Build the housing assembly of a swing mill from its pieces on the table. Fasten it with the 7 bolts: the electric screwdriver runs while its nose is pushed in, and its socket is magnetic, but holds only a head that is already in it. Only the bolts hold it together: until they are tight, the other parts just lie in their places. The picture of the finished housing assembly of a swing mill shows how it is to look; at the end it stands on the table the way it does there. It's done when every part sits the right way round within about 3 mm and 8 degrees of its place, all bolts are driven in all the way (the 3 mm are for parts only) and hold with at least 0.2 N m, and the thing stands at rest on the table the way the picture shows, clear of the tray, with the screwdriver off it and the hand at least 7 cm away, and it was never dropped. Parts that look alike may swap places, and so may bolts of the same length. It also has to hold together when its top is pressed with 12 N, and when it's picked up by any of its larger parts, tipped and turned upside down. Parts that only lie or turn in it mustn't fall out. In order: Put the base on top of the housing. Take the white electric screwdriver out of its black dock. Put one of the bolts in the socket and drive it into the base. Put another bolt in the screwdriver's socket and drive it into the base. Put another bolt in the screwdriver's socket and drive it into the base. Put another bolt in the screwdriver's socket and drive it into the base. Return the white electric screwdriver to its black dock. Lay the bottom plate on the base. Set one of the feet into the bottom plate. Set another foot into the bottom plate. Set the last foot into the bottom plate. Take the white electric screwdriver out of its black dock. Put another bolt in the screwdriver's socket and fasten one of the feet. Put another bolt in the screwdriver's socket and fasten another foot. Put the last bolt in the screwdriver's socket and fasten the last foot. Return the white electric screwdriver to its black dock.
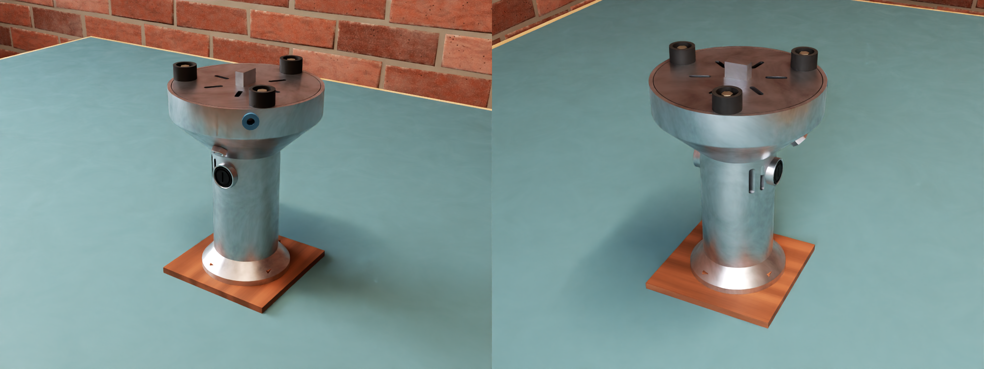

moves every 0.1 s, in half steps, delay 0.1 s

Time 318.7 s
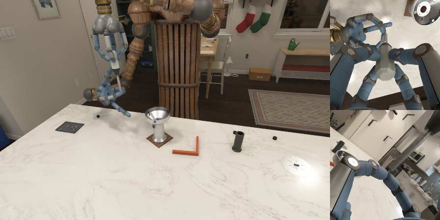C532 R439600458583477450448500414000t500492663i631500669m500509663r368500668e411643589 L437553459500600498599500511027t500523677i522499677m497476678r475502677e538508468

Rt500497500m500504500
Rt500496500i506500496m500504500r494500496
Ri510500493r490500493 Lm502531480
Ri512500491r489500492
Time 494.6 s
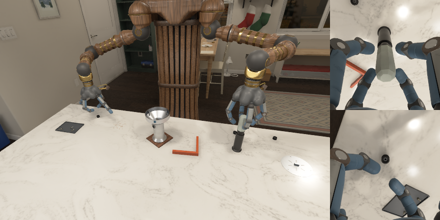C532 R375652507500600500451500413030t500475663i646500657m500525663r354500657e352580608 L587623418497600495598502480061t500540679i539500678m499460679r459500678e660557497

L502484501
L501470503
L499452502e497472493
L500438500
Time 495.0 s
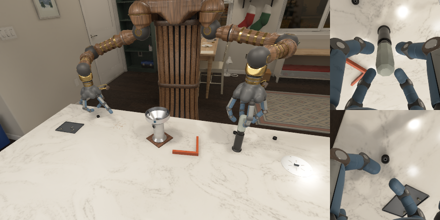C532 R375652507500600500451500413030t500475663i646500657m500525663r354500657e352580608 L587619418497600495598502480061t500540679i540500678m500460679r459500678e660556497

L501436498
L502442501
L502454501e497472493
L502468501
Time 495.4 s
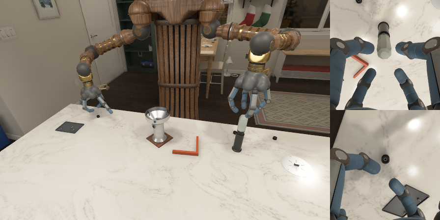C532 R375652507500600500451500413030t500475663i646500657m500525663r354500657e352580608 L587606418497600495598502480061t500540679i540500678m500460679r459500678e660549496

L501484503
hold
hold
hold
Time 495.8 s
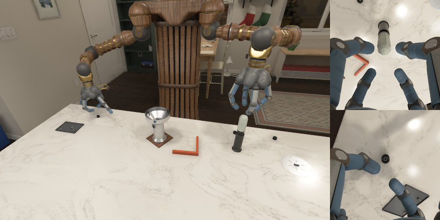C532 R375652507500600500451500413030t500475663i646500657m500525663r354500657e352581608 L587603418497600495598502480061t500540679i540500678m500459679r459500678e660546496

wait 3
Lt500501500i502500501m500499500r499500501
Lt500512504i516500504m500488504r485500504
Lt500532506i545500507m500465506r457500506
Lt500552503i578500494m500446502r422500494
Lt500551497i580500481m500444496r420500482
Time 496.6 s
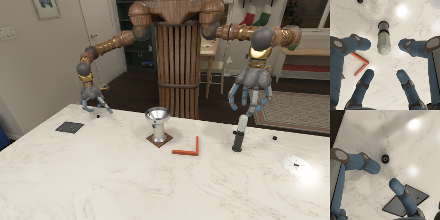C532 R375652507500600500451500413030t500475663i646500657m500525663r354500657e352581608 L587603418497600495598502480075t500547681i549500681m500453681r451500681e660546496

Lt500537494i560500474r447500481
Lr476500487
Lt500508498i514500489r486500490
Li507500494r490500491
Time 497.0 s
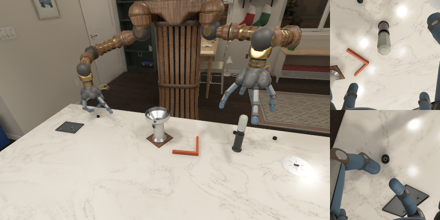C532 R375652507500600500451500413030t500475663i646500657m500525663r354500657e352581608 L587603418497600495598502480195t500607680i639500663m500392680r366500667e660546496

Li504500497r494500495
Lr495500496
hold
Lr496500496
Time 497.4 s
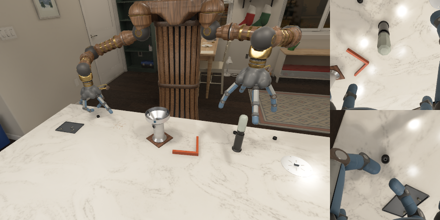C532 R375652507500600500451500413030t500475663i646500657m500525663r354500657e352581608 L587603418497600495598502480195t500610679i646500657m500391679r358500661e660546496

hold
Lr497500497
Lr495500496
Lr497500497
Lr497500497
Lr499500499
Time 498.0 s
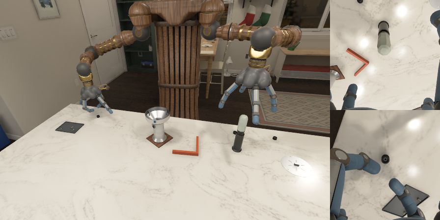C532 R375652507500600500451500413030t500475663i646500657m500525663r354500657e352581608 L587603418497600495598502480195t500610679i646500657m500391679r355500658e660546496

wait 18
Lt500498500m500501500
L508504498500496500500t500497501m500503501r501500501
L516508494500490500500t500491503i495500504m500513504r505500504
L528516488502482501500t500483504i493500506m500525505r507500506
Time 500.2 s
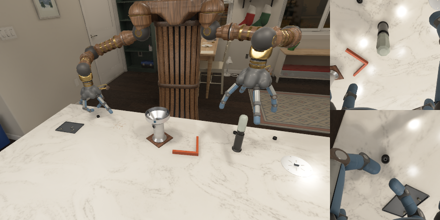C532 R375652507500600500451500413030t500475663i646500657m500525663r354500657e352581608 L588604417497600495598502483195t500608680i646500657m500393680r354500658e660546496

L539522483502476501500t500478504i492500506m500532505r508500506
L548528477500470500500t500481502i492500506m500528502r508500506
L554532472500466500500t500485500i492500506m500523499r508500506e502512504
L557532471500464500500t500490499i492500505m500514498r508500505
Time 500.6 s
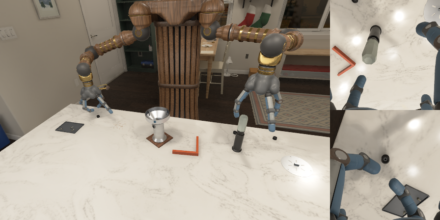C532 R375652507500600500451500413030t500475663i646500657m500525663r354500657e352581608 L596609413498600496600502502137t500584684i636500665m500427685r364500665e661549497

L555532473501464498500t500487497i492500505m500514496r508500505
L557534474501464498500t500495496i507500495m500494495r494500495
L555532473500464500500t500509496i516500488m500500496r484500488
L555534473500464500500t500507498e497512498
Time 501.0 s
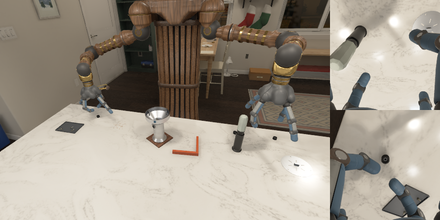C532 R375652507500600500451500413030t500475663i646500657m500525663r354500657e352580608 L609617406499600497595502530115t500572680i634500667m500437680r367500667e662553498

L555534473501464498500t500498499m500504499
L555532473501464498500t500488500m500509500
L554532472498466499500t500488500m500506500
L555532473498466499500t500488500m500510500
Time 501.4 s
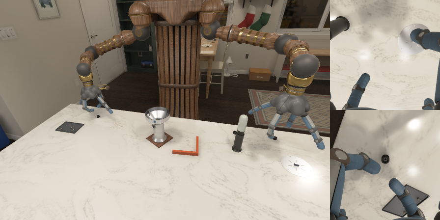C532 R375652507500600500451500413030t500475663i646500657m500525663r354500657e352580608 L621625400499600498584501555110t500571679i645500658m500441679r355500658e661556497

L559534478501464498500t500488500m500512500e490512490
L562534477501464498500t500488500m500512498
L560534473498464499500t500488500m500512492
L557538471498464499500t500487499m500511488
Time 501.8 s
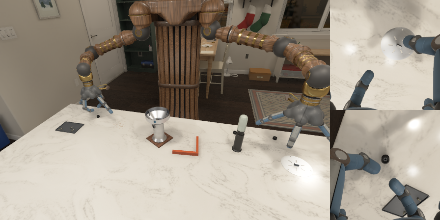C532 R375652507500600500451500413030t500475663i646500657m500525663r354500657e352581608 L634633394500600500566500575082t500556679i646500658m500454678r354500658e659559496

L554542472500466500500t500487494m500512487
L544548479501470498500t500488489m500511491e476518479
L528552488499476497500t500489487m500511496
L513544495498486499500t500489490m500510499
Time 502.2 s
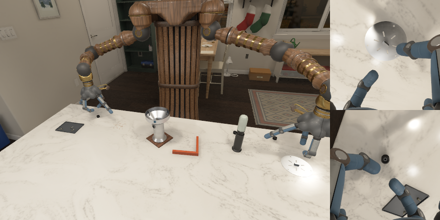C532 R375652507500600500451500413030t500475663i646500657m500525663r354500657e352581608 L644643388500600501545499589051t500539671i646500658m500469664r354500658e654564492

L503530499498494499500t500490494m500506499
L498516503m500506500
Lt500496499m500505499
L499498502t500497500m500504500
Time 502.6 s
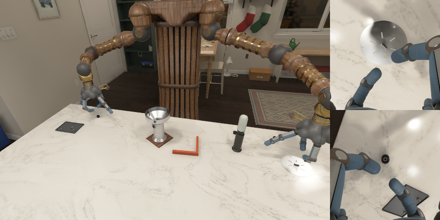C532 R375652507500600500451500413030t500475663i646500657m500525663r354500657e352581608 L645649388500600500541500591031t500528663i646500658m500478663r354500658e653568491

Lt500496500
Lt500495500
Lt500495500
Lt500499500m500501500
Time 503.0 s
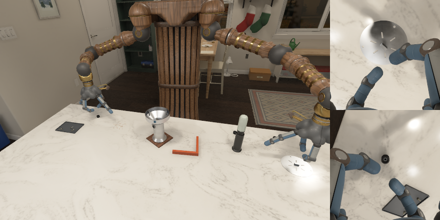C532 R375652507500600500451500413030t500475663i646500657m500525663r354500657e352581608 L645649387500600500541500591023t500523663i646500658m500480663r354500658e653568491

Lt500498498i498500502m500505497r502500502
Lt500495496i494500505m500510494r506500505
Lt500494496i492500506m500510493r508500506
Lt500496498i492500506m500506496r508500506
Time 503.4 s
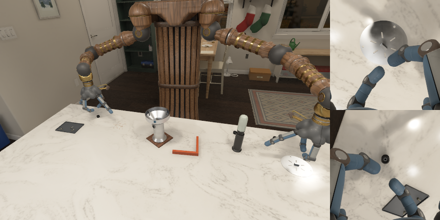C532 R375652507500600500451500413030t500475663i646500657m500525663r354500657e352581608 L645649387500600500541500591012t500518660i642500660m500487659r358500661e653568491

Lt500502504i505500496m500492505r495500496
Lt500503504i506500495r493500495
Li507500495r493500494
hold
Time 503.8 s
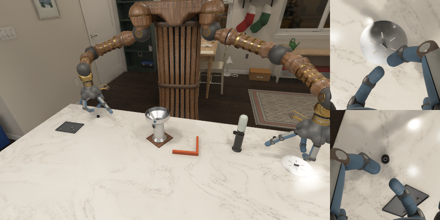C532 R375652507500600500451500413030t500475663i646500657m500525663r354500657e352581608 L645649387500600500541500591015t500518662i643500660m500484661r357500660e653568491

Lr499500499
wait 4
Li501500499
hold
hold
hold
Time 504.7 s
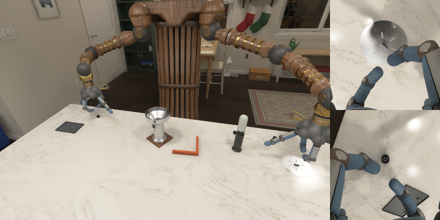C532 R375652507500600500451500413030t500475663i646500657m500525663r354500657e352581608 L645649387500600500541500591019t500519663i645500659m500481663r354500657e653568491

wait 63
L498510503
L496524502
L496538502e487516494
L495548504
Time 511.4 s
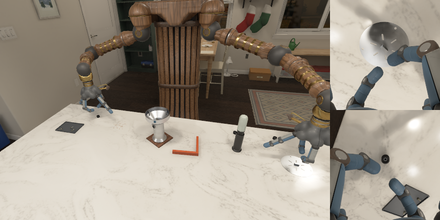C532 R375652507500600500451500413030t500475663i646500657m500525663r354500657e352581608 L645653387500600500541500591019t500519663i645500659m500481663r354500657e652569491

L497546505
L499540504
L501530503
L502524501
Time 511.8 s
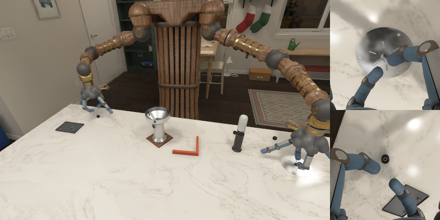C532 R375652507500600500451500413030t500475663i646500657m500525663r354500657e352581608 L644662388500600500541500591019t500519663i645500659m500481663r354500657e650574490

L500516500
L499514502
hold
L501502503
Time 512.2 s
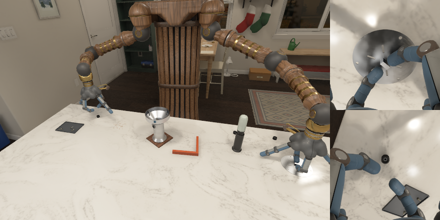C532 R375652507500600500451500413030t500475663i646500657m500525663r354500657e352581608 L644667388500600500541500591019t500519663i645500659m500481663r354500657e649576490

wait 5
Lt500498500m500502500
Lt500495500m500505500
hold
Lt500495500m500505500
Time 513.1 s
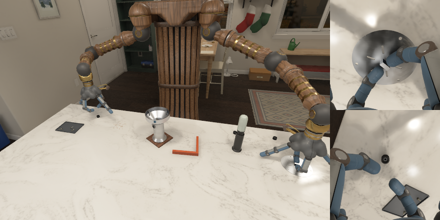C532 R375652507500600500451500413030t500475663i646500657m500525663r354500657e352581608 L644667388500600500541500591013t500516663i645500659m500484663r354500657e649577490

Lt500495500m500505500
Lt500495500m500505500
Lt500501500m500505500
Lt500498498i501500499m500503497r501500501
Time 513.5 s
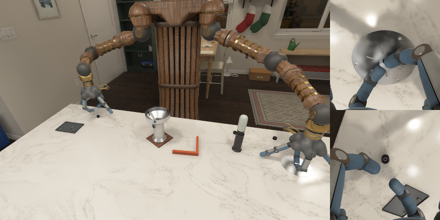C532 R375652507500600500451500413030t500475663i646500657m500525663r354500657e352581608 L644667388500600500541500591004t500512664i645500659m500488664r354500657e649577490

Lt500495496i498500502m500506494r506500505
Lt500492494i494500505m500509492r507500506
Li491500507r508500506
Li490500507r508500506
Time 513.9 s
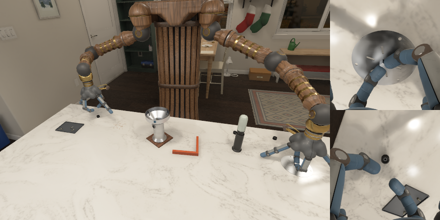C532 R375652507500600500451500413030t500475663i646500657m500525663r354500657e352581608 L644667388500600500541500591003t500511663i640500663m500489663r359500662e649577490

Li493500505r508500506
Lt500494496r508500505
L502500501498500499500i497500502m500510493r508500505
Lr508500505
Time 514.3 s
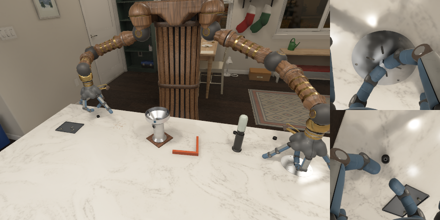C532 R375652507500600500451500413030t500475663i646500657m500525663r354500657e352581608 L644667388500600500541500591003t500511663i632500669m500489663r367500668e648577490

Lr508500505
Lr508500505
L499500502r508500505
Lr508500505
L501502503r508500505
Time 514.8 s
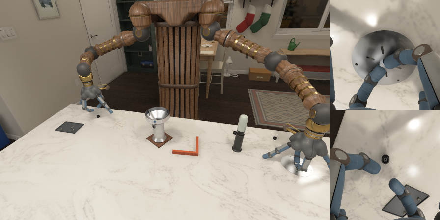C532 R375652507500600500451500413030t500475663i646500657m500525663r354500657e352581608 L644666388500600500541500591003t500511663i631500670m500489663r370500670e649576490

Lr508500505
Lr508500505
hold
Lr507500504
Lr506500503
hold
hold
Lr508500504
hold
hold
Lr509500505
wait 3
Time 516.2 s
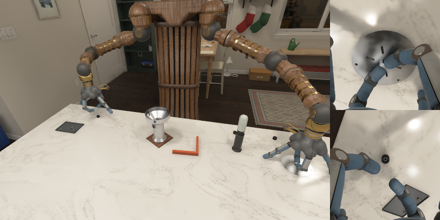C532 R375652507500600500451500413030t500475663i646500657m500525663r354500657e352581608 L644666388501600500541500591003t500511663i630500670m500489663r374500672e649576490

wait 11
L498492503500498500500e495490494
L498476503500496500500m501509493
L499450502499494502500r506500503
L499430502501492503500r504500501
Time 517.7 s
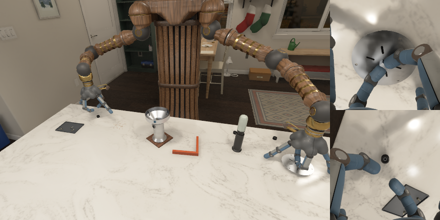C532 R375651506500600500451500413030t500475663i646500657m500525663r354500657e352580608 L644664388501600500540500592003t500511663i627500673m500489663r380500675e649574491

L499410502500490500500i503500498r503500501
L499400502500488500500m500509493e514450497
L499396504502486501500
L500394507502486501500
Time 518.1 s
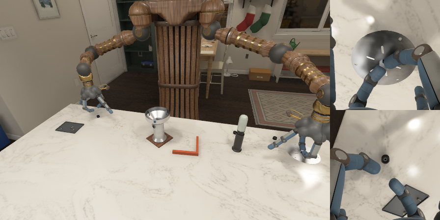C532 R375652507500600500451500413030t500475663i646500657m500525663r354500657e352581608 L644644388500600499531501595003t500511663i626500673m500489663r384500677e654566492

L498394506500486500500e508448496
L498390503500488500500
L496388502502488501500
L494392501502486501500t500494495e492444487
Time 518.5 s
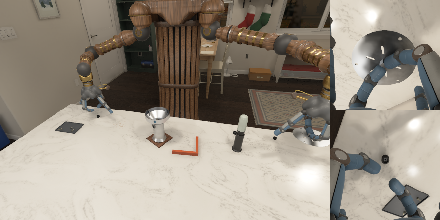C532 R375652507500600500451500413030t500475663i646500657m500525663r354500657e352581608 L644620388501600499521501598003t500511663i626500673m500489663r384500677e657555493

L473402508502482501500
L446414518502482501500
L425446528500482500500e500478500
Re497504493 L411472533500482500500
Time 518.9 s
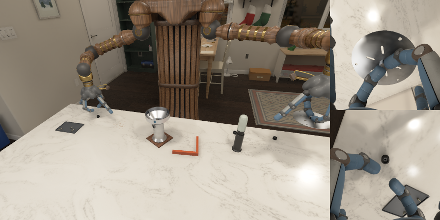C532 R375652507500600500451500413030t500475663i646500657m500525663r354500657e352580608 L636601391500600499508501600003t500511662i626500673m500489662r384500677e657545492

L403496538502484501500e496504495
L401508538502484501500
L396502538502484501500
L393504538501486503500e484510481
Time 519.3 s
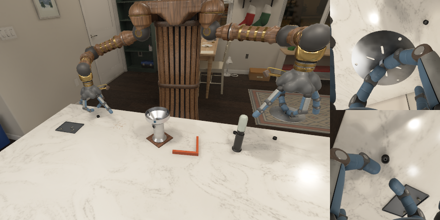C532 R375651507500600500451500413030t500475663i646500657m500525663r354500657e352581608 L615600398501600499495501600003t500511662i626500673m500489662r384500677e658545493

Re499500494 L395504536501486503500
L399502537502486501500
L400502535502486501500
L400512535501484503500
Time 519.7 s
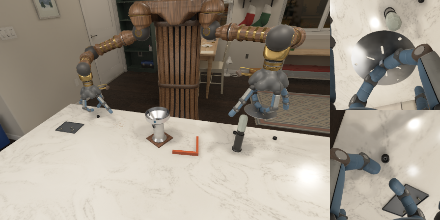C532 R375651507500600500451500413030t500475663i646500657m500525663r354500657e352580608 L592601406501600499484501599003t500511662i626500673m500489662r384500677e654545489

L401510534501484503500e466514469
L403510535502486501500
L402508539502486501500e460508467
L403508542501486503500
